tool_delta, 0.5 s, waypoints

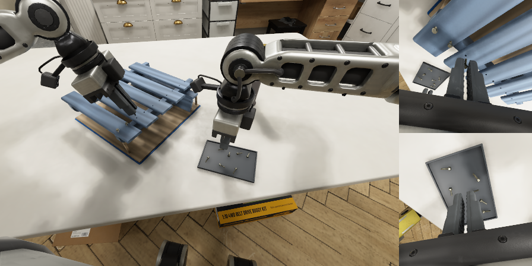R 64 333 260, -2 100 0, 36 0 93, 6. L -172 277 324, 36 93 2, -7 1 100, 6. Base. Head 11 49. Camera 401, 0 75 66, 100 0 0

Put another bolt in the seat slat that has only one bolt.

R487473512502464514502 L500500500500501500494 B500500500
